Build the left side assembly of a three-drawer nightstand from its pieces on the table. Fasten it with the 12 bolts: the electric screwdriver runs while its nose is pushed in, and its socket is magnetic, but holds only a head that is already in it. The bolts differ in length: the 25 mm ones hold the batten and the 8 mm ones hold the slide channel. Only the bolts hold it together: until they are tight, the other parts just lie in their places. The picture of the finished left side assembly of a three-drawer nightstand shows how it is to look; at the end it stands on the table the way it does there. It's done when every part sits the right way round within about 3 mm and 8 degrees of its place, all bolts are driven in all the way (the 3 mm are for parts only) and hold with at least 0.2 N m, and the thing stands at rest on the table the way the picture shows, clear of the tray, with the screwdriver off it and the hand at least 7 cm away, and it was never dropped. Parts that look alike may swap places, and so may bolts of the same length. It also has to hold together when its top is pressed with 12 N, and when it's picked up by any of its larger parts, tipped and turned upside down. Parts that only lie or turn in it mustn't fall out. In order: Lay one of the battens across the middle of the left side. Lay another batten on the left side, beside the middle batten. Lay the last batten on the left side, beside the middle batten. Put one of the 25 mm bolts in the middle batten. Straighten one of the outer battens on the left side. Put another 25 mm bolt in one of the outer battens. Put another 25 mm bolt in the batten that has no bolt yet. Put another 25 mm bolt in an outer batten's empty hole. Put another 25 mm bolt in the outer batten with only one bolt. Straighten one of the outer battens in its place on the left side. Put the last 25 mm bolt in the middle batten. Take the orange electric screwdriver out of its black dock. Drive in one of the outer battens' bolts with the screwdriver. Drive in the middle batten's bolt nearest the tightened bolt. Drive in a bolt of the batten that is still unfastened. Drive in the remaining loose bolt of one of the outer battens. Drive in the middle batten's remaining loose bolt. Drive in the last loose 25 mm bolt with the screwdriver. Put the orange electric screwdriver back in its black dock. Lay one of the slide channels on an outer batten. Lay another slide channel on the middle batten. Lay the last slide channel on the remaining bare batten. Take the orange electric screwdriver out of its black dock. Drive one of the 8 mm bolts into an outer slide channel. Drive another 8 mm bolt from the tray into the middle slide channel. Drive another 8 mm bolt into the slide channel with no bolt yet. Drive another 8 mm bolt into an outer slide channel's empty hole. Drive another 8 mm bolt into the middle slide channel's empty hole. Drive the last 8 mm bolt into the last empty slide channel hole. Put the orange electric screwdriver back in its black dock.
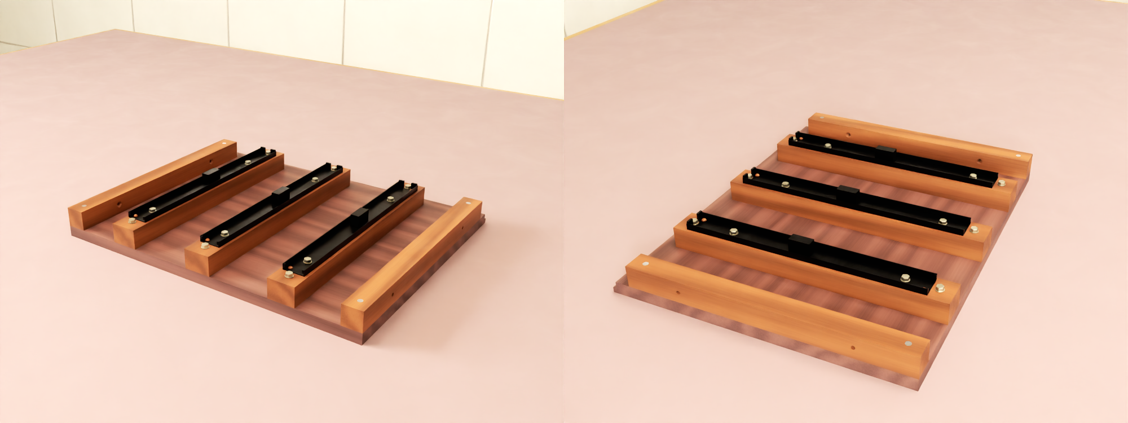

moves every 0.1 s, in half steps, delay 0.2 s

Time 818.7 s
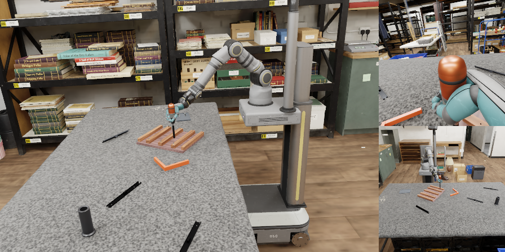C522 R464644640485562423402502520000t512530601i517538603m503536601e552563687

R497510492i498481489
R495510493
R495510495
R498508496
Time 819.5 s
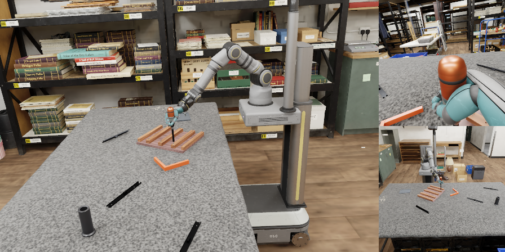C522 R463648638485562423402502520000t512530601i517538604m503536601e550566684

R500504504
hold
hold
R500498502
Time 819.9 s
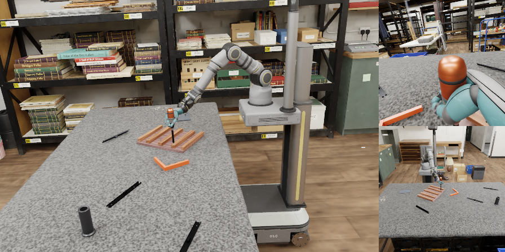C522 R462649638485562423402501520000t512530601i517538603m503536601e549567684

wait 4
R500500502
R500504502
R500508502
R502512502
hold
R502508502
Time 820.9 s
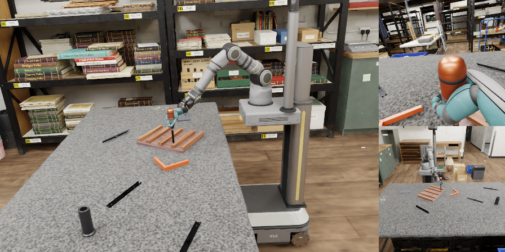C522 R462650638485562423402501520000t512530601i517538603m503536601e549567684

hold
R500508502
hold
R500508502
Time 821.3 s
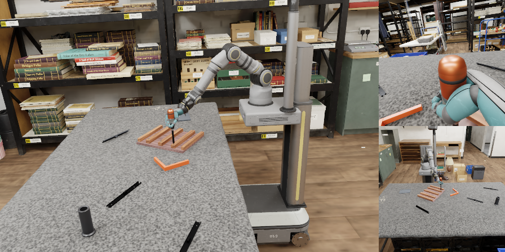C522 R463650638485562423402501520000t513530601i517538604m503536601e549568684

hold
R502508502
hold
hold
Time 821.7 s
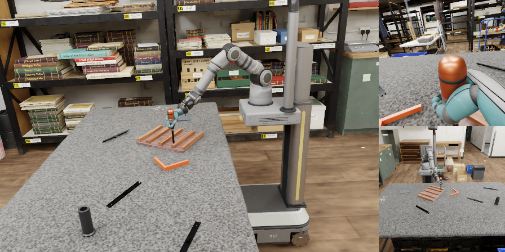C522 R463651638485562423402501520000t513530602i517538604m503536601e549568684

R500508502
hold
hold
hold
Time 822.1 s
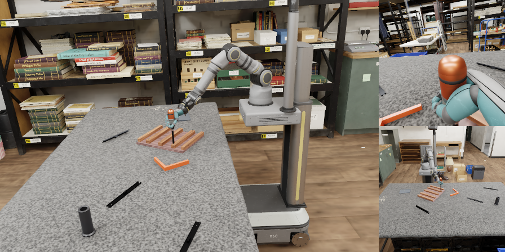C522 R463651638485562423402501520000t513530601i517538604m503536601e549568683

R502508502
hold
hold
R500508502
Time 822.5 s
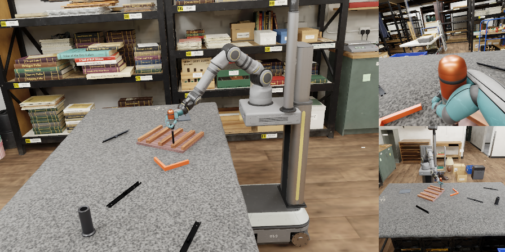C522 R463651638485562423402501520000t513530602i517538604m503536601e548568683

hold
R500508502
hold
R502510500
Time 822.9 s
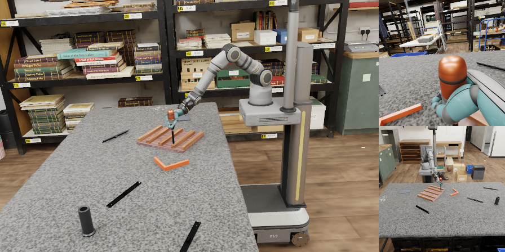C522 R463651638485562423402501520000t513530602i517538604m503536601e548568683

hold
hold
R500508502
hold
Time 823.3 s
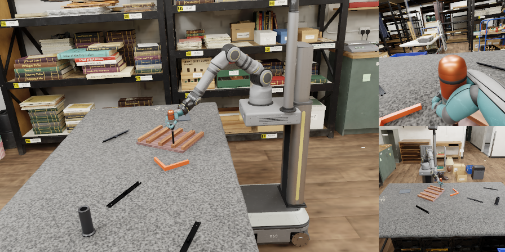C522 R463652638485562423402501520000t513530601i517538604m503536601e548568683

R500508502
hold
R502510502
hold
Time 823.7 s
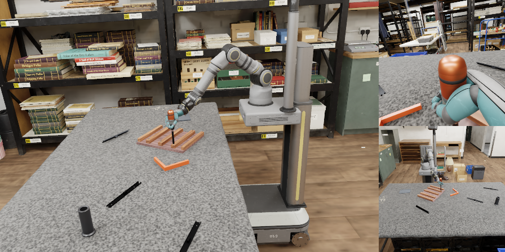C522 R463652638485562423402501520000t513530602i517538604m503536601e548569683

hold
hold
Rt501515495
hold
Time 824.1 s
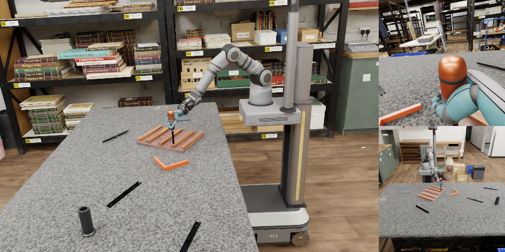C522 R463652638485562423402501520000t513530602i517538604m503536601e548569683

R500510502
hold
hold
hold
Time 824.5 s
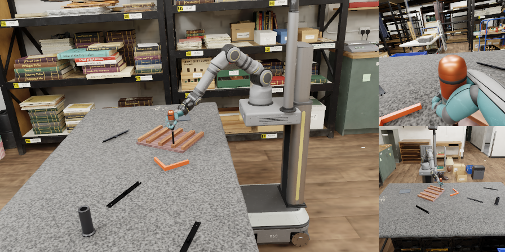C522 R463652638485562423402501520000t513530602i517538604m503536601e548569683

hold
hold
hold
R502510502
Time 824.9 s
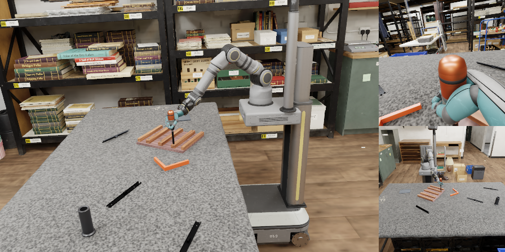C522 R462652638485562423402501520000t513530602i517538604m503536601e548569683

hold
hold
hold
hold
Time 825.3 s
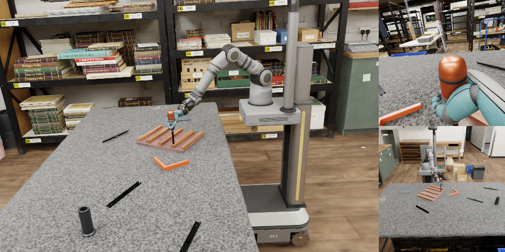C522 R463652638485562423402501520000t513530602i517538604m503536601e548569683

hold
hold
hold
hold
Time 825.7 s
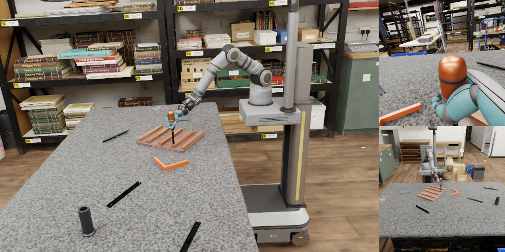C522 R463653638485562423402501520000t513530602i517538604m503536601e548569683

hold
hold
Re441520652
hold
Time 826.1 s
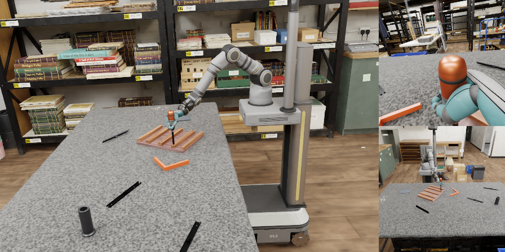C522 R463653638485562423402501520000t513530602i517538604m503536601e548569683

R499506506t503518493i498485492
R498506504
R500510498
hold
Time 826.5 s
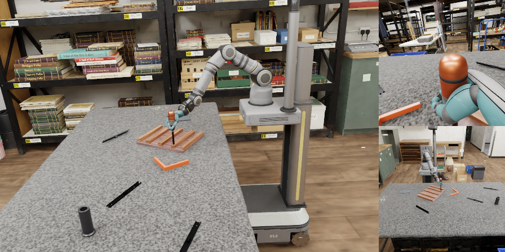C522 R463653639484563424402501520000t514531601i517538604m503536601e542570698

R502512502
R502510502
hold
hold
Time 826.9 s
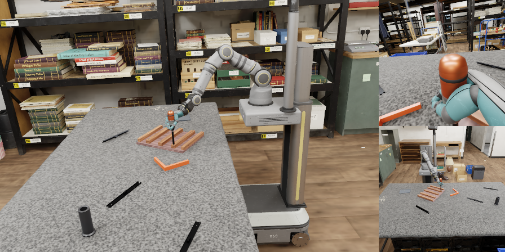C522 R462653638485562423402500520000t514531601i518539604m503536601e541571702

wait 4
Re493508509
hold
hold
hold
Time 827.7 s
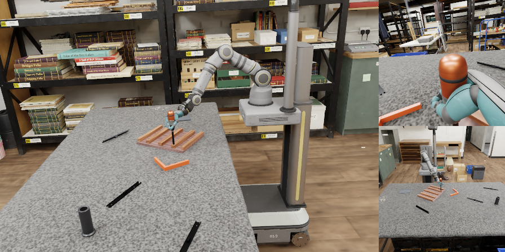C522 R462653638485562423402501520000t514531601i518539604m503536601e541571702

R502508502
R502506502
R502502502
R502496502
R502488502
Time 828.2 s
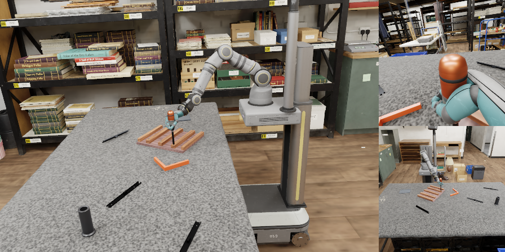C522 R462653638485562423402501520000t514531601i518539604m503536601e540571703

R502480502
R496470504500502498500
R487458510500506500500i498483491
R476456517500512500500t502516494
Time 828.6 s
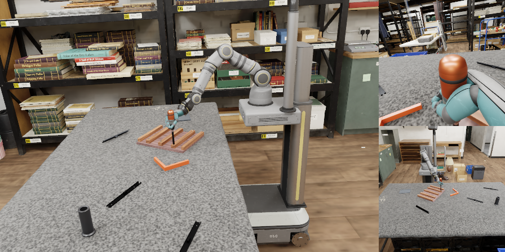C522 R463652638485562423402501520000t513531601i518539604m503536601e541571703

R462462523498518500500
R451476528498524502500
R443486533498528502500
R438494535498532502500
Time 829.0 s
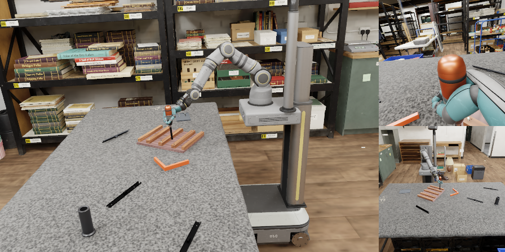C522 R458646640480562424404502526000t513531601i517539604m503536601e543568703

R438498535498532502500
R441500533498530502500
R449500530498526502500
R460498523500520502500
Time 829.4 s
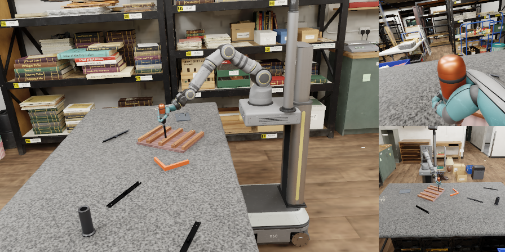C522 R449645645468560427409501541000t513531601i517539604m503536601e543569697

R474496517500514502500
hold
hold
R498498504
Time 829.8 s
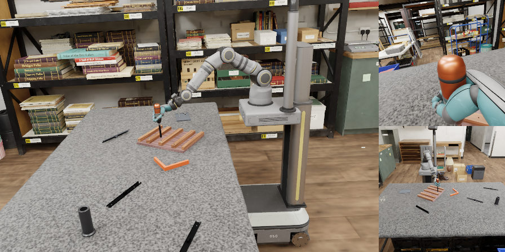C522 R442645649460560431414501551000t513531601i517539604m503536601e542572692

hold
Ri498482490
hold
hold
Rt503516494
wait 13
Rt504516494
hold
hold
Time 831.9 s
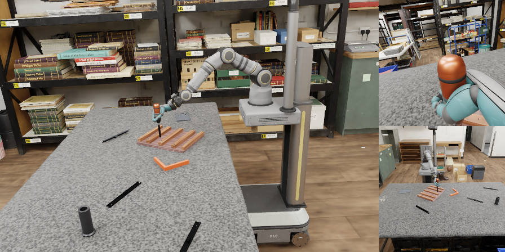C522 R442645649459559431414500552000t513531601i518539604m503536601e542572691

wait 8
Ri498482490
R502500502
R502504500
R504510500
R504512498
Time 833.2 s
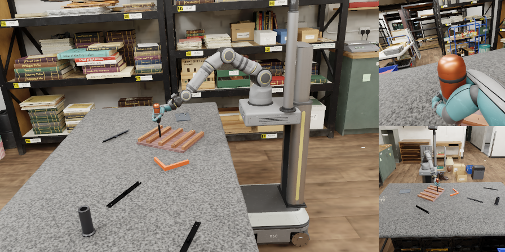C522 R442645649459559431414500552000t514531601i517539604m503536601e542572691

R504512500
R504512500
R504510502t503515495
R502510502
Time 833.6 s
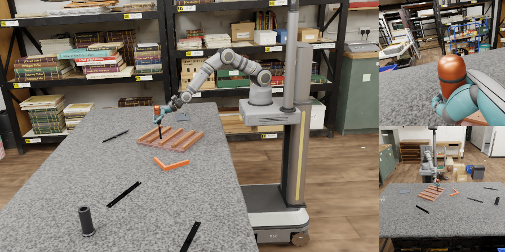C522 R442647648459559431414500552000t514531601i517539604m503536601e542573691

R502508502
R500506502t503516494
hold
hold
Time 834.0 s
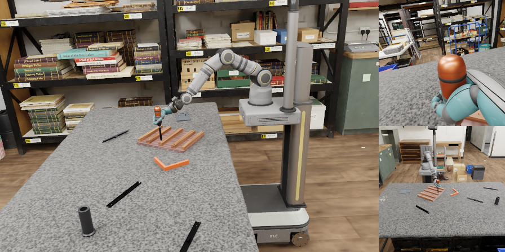C522 R442649648459559431414500552000t513531601i517539604m503536601e541574691

hold
hold
hold
hold
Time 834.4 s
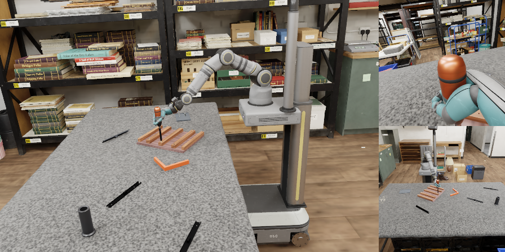C522 R442649648459559431414500552000t513531601i517539604m503536601e541574691

hold
R502500502
R502504502
R500508502
R500510502
hold
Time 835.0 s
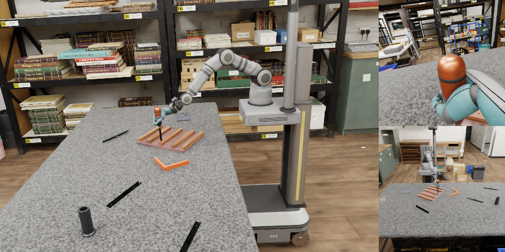C522 R442649648458559431414500552000t513531601i517539604m503536601e541574691

hold
hold
R500508502
Ri498481489
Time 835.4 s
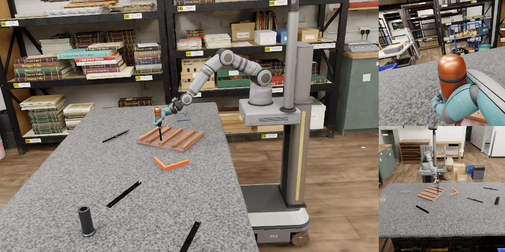C522 R442650648458560431414500552000t514531601i517539604m503536601e541575691

Rt503515495
hold
R500506500
hold
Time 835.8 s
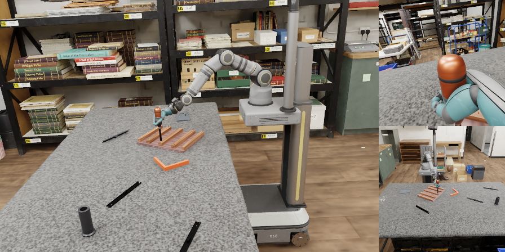C522 R442650649458560431414500552000t514531601i517538604m503536601e540575691

hold
R502508500
hold
hold
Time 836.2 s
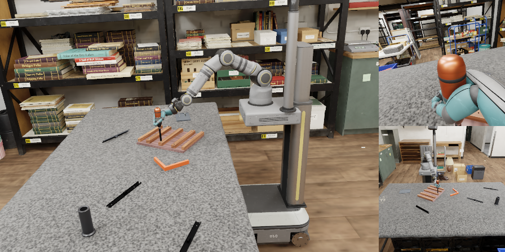C522 R442651649458560431414500552000t514531601i517538604m503536601e540575691

hold
R500508500
hold
hold
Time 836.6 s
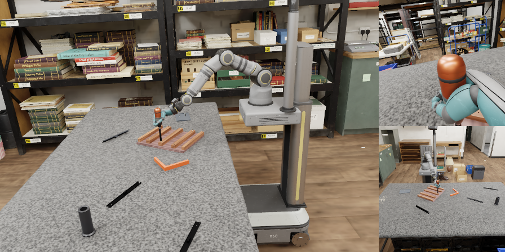C522 R442651648458560431414500552000t514531601i517538604m503536601e540575691

hold
R502508502
hold
hold
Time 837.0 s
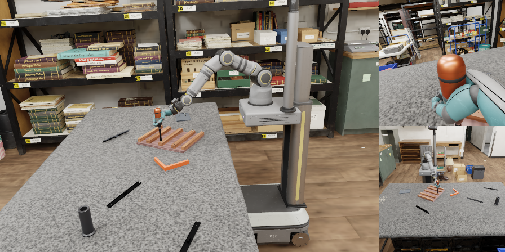C522 R442651648458560431414500552000t514531601i517538604m503536601e540575690

R500508500
hold
R500510500
hold
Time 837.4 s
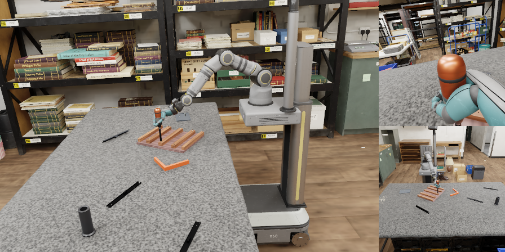C522 R442651649458560431414500552000t514531601i517538604m503536601e540575691

hold
hold
hold
hold
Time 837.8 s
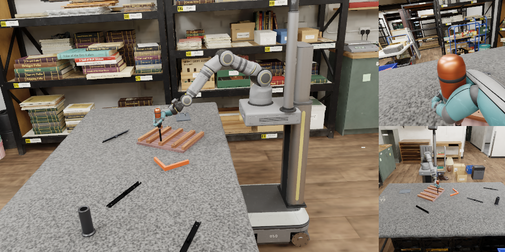C522 R442651648458560431414500552000t514531601i517538604m503536601e540576690

hold
R502510502
hold
hold
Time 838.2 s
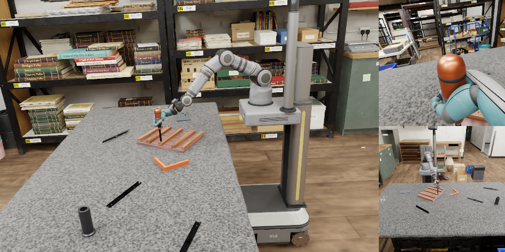C522 R442652648458560431414500552000t514531601i517538604m503536601e540576690

hold
R500510500
hold
hold
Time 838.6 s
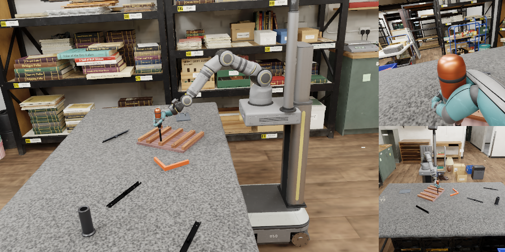C522 R442652649458560431414500552000t514531601i517538604m503535601e540576691

hold
hold
hold
R502510500
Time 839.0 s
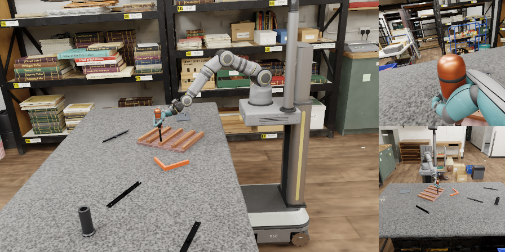C522 R442652648458560431414500552000t514531601i517538604m503535601e540576691

hold
hold
Rt502515494
hold
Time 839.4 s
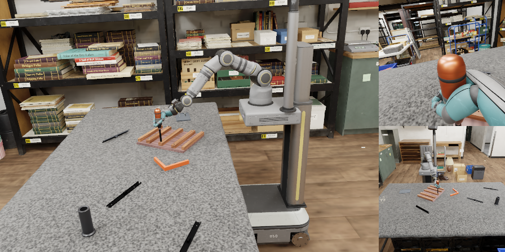C522 R442652648458560431414500552000t514531601i517538604m503535601e540576690

hold
R500510502
hold
hold
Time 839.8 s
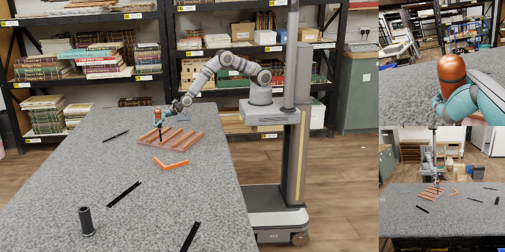C522 R442652648458560431414500552000t514531601i517538604m503536601e540576690

hold
hold
hold
hold
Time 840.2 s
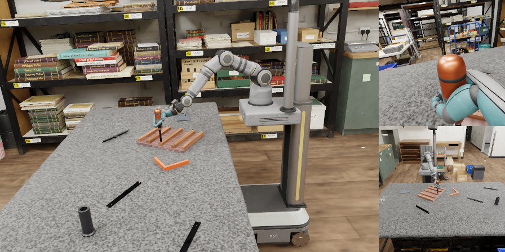C522 R442652648458560431414500552000t514531601i517538604m503536601e540576691

Rt502515495e483512542
hold
hold
hold
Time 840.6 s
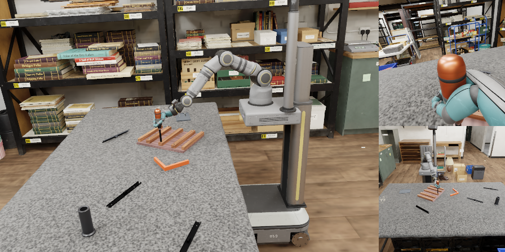C522 R442653648458560431414499551000t514531601i517538604m503536601e539576691

R502508500
hold
R500510500
hold
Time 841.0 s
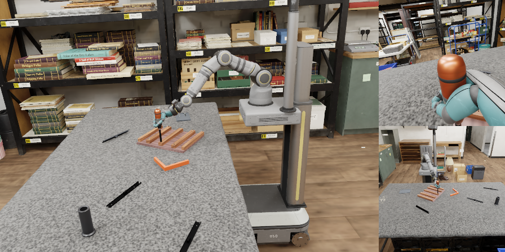C522 R442653648458560431414500552000t513531601i517538604m503535601e538577696

hold
R500508502
hold
hold
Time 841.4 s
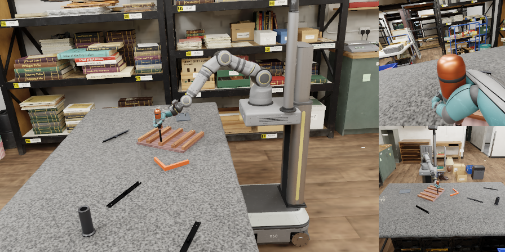C522 R442653648458560431414500551000t514531601i517538604m503535601e538577696

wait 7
R500506500
R500502500
R500498500
R502488502
R502476502
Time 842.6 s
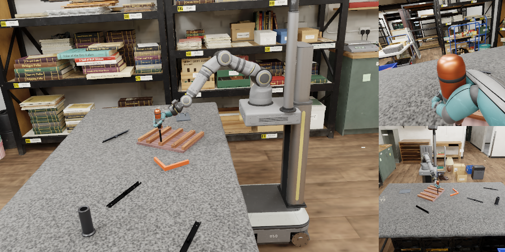C522 R442653648458560431414500552000t514531601i517538604m503535601e538577696

R496466504
R485454510498500502500t503515495
R472458517498500502500
R455466527496500502500
